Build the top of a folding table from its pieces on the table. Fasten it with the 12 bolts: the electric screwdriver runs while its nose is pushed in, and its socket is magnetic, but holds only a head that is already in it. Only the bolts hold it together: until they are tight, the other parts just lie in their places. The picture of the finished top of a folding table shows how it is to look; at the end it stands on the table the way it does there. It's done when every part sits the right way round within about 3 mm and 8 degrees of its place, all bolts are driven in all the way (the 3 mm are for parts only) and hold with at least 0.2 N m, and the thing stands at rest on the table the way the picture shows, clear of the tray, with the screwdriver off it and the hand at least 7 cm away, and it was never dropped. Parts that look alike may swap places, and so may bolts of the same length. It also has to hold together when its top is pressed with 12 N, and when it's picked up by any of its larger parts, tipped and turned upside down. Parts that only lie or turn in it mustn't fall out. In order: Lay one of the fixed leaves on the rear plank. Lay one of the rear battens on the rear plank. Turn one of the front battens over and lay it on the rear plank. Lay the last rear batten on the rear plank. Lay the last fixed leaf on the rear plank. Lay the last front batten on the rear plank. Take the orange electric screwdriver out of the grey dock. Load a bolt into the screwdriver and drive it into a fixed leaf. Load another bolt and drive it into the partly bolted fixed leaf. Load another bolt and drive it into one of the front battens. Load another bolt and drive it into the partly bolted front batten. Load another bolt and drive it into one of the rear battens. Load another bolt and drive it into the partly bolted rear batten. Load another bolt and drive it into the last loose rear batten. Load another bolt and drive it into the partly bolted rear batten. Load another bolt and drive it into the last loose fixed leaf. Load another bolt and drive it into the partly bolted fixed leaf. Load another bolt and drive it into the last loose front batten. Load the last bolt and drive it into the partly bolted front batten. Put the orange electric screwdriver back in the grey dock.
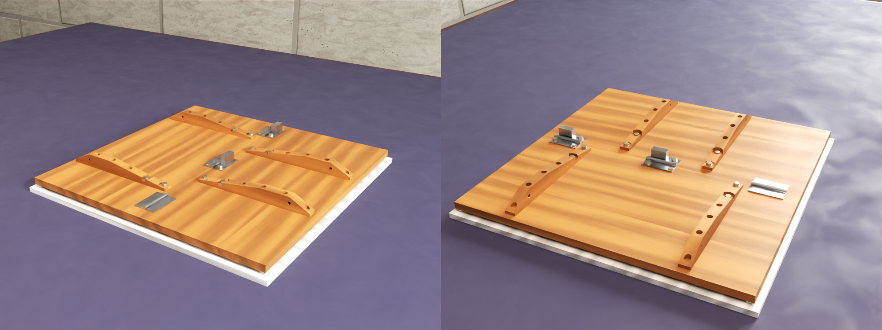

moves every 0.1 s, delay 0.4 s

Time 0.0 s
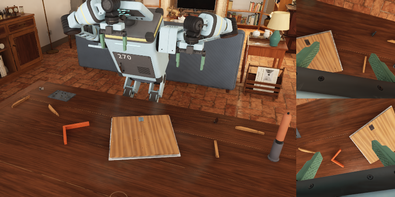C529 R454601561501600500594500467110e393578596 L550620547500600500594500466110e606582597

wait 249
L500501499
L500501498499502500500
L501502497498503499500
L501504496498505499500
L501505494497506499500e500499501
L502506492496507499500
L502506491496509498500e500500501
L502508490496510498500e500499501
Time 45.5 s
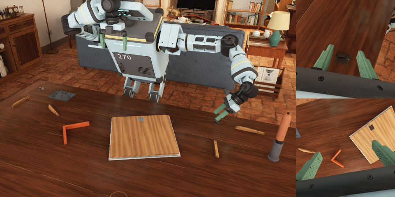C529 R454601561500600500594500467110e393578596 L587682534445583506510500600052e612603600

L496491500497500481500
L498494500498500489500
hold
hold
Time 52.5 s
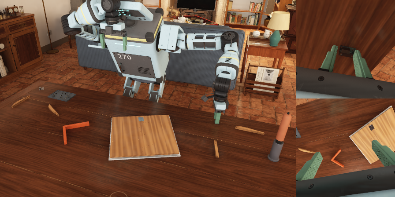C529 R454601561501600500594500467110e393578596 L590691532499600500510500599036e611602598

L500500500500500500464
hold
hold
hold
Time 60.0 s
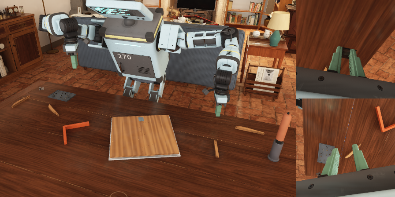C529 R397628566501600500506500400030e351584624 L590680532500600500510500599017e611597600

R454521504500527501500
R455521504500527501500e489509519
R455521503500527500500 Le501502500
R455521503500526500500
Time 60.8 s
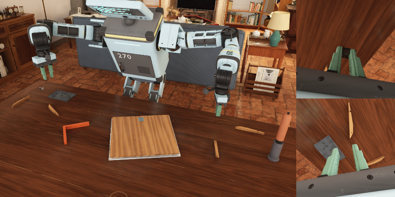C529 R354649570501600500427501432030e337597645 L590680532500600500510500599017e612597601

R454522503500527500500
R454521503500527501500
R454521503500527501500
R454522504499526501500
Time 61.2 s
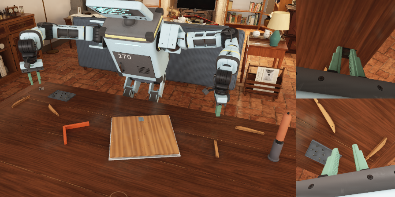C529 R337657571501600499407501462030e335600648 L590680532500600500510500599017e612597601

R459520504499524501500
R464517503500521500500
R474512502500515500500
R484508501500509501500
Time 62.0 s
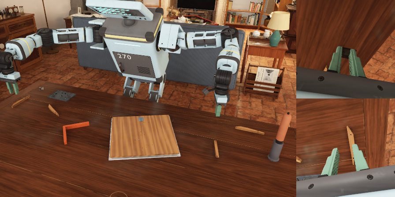C529 R302674575500600499405501532030e336609643 L590680532500600500510500599017e612597601

hold
hold
hold
hold
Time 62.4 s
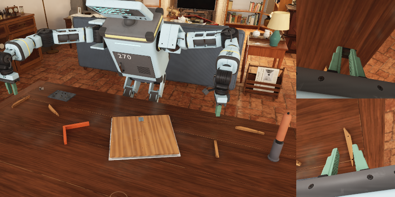C529 R302674575500600499406500534030e336610642 L590680532500600500510500599017e612597601

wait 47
R500502501500500500488
R499507502
R498514505e499502503
R496522508
R496526510
R496527510500501500500
R497524507
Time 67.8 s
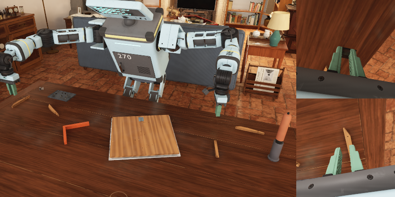C529 R301676575500600499406500534018e336610643 L590680532500600500510500599017e612597601

R499516503
R500509501
R500505500
R501503499
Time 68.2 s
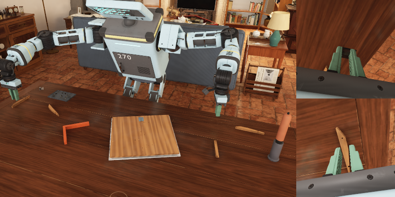C529 R300688580500600500406500535018e335615645 L590680532500600500510500599017e612597601

R503502498
R504502498
R505503498
R505503498
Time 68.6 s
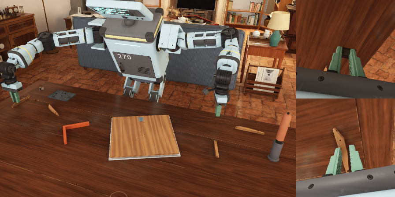C529 R300691580500600499406500535018e335616645 L590680532500600500510500599017e612597601

R505503498
R504503498
R503501499
R503499499499500500512
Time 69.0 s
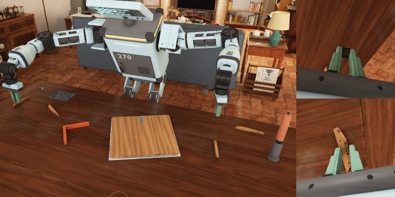C529 R302691579500600499406500534018e335616645 L590680532500600500510500599017e612597601

R501497499
R500494500
R499489500
R499485498
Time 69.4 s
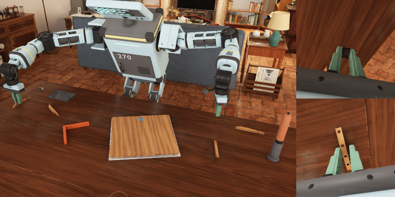C529 R303691578500600499406500534020e335616645 L590680532500600500510500599017e612597601

R499482495
R499482492
R499485492
R499489494
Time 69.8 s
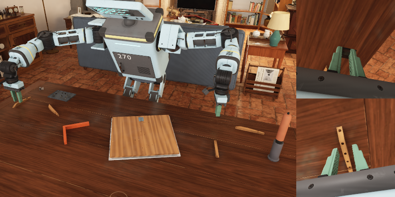C529 R303687578500600499406500535030e335614646 L590680532500600500510500599017e612597601

R500495497
hold
R500500500
hold
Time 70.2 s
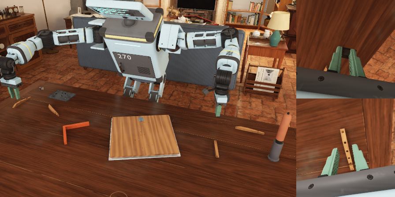C529 R303681575500600499406500534030e336612644 L590680532500600500510500599017e612597601

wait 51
R501503502
R502507505
R502512509
R503516510
R503517509
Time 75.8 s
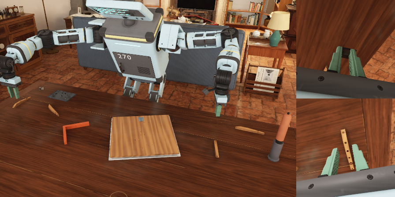C529 R303680575500600499406500534030e336612643 L590680532500600500510500599017e612597601

R502516506
R502514503
R501511501e501501497
R500508500
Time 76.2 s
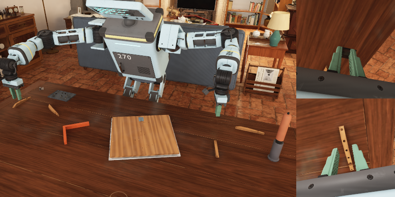C529 R304686579500600499406500534030e335614647 L590680532500600500510500599017e612597601

R500505499
R500504500501500500500
hold
hold
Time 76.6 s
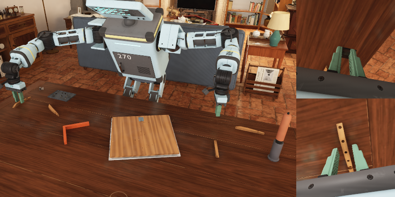C529 R304691580500600499406500535030e335615647 L590680532500600500510500599017e612597601

R500500501500500500470
hold
hold
hold
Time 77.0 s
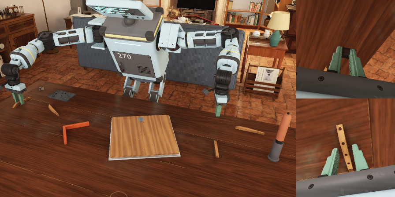C529 R304693579500600499406500534030e335615646 L590680532500600500510500599017e612597600

hold
hold
hold
hold
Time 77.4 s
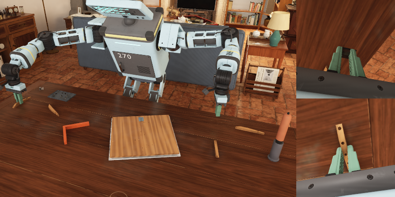C529 R304693580500600499406500534010e335615646 L590680532500600500510500599017e612597600

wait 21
R500499500 L498500500
R500495500 L494500498
R500490500 L487500496500499500500
R502482499500501500500 L477499493
R506477498500502500500 L467499490500499500500
R515478494500504500500 L459499487500498500500
R526483490500506500500 L454499486
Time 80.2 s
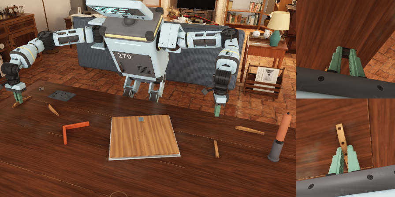C529 R304690580500600499406500534010e335614647 L587680532500600500509500600017e612599599

R537489487500509500500 L453498485500498500500
R543495485500511499500 L454498484
R546498484500512499500 L454498484500498500500
R548498483500513500500e504495487 L453498485
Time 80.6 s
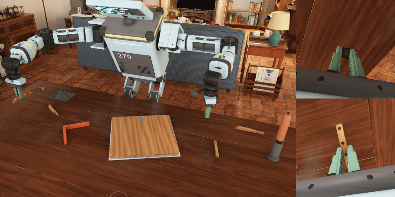C529 R311681577500600499408500540010e334611649 L569680527499600500507500600017e609612591

R550498483500513500500 L454499485499498500500
R550499483500513499500 L454499485499498500500
R550500483500512499500 L454499486500498500500
R549499482500512500500e510496476 L453499486e464511472
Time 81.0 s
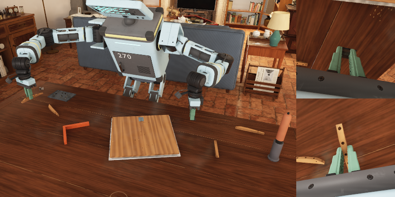C529 R328680571500600499416500554010e335610647 L552679521499600500505500600017e602627582

R548498482500513500500 L453499485500498500500e466502472
R548497482500513499500 L454499485
R549498483500512499500 L454498485499498500500e465495476
R549497482500512500500 L454497485
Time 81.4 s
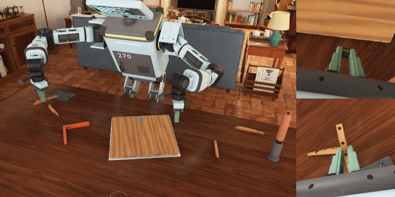C529 R353679562500600499429500571010e339608636 L528678514500600500502500600017e583639566

R549498482500513500500e521496470 L454497485500498500500
R549499483500513500500 L454499486500498501500
R548499483500512500500 L454498486
R548499483500512500500 L454498485499499500500
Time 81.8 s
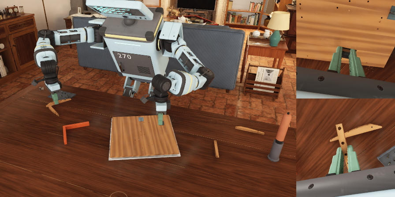C529 R375678554500600499444500583010e345607624 L508677507500600499499501600017e566638555

R549498482500513499500 L453498485499498500500
R548498482500513499500 L454498485499498500500
R548497483499512500500e534497474 L454499485500498500500
R547497483499512500500 L456499486
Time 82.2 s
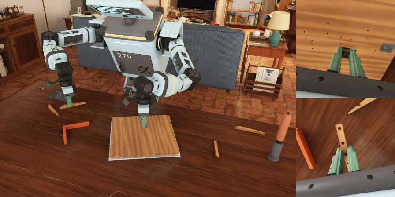C529 R396677546500600500461500592010e356607611 L487677501500600500496500600017e546636549

R542498485500511500500 L459499487499498501500
R536500488500509500500 L464499489
R526499491499506500500 L474499492499499500500
R516499494499504500500 L485499495
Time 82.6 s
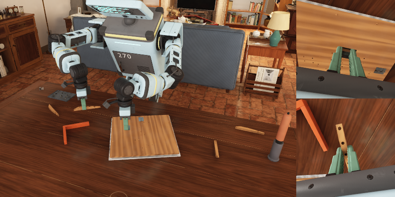C529 R418676538500600500480500598010e371607599 L467676495500600501493499600017e522630547

hold
R502500500 L499500499
hold
hold
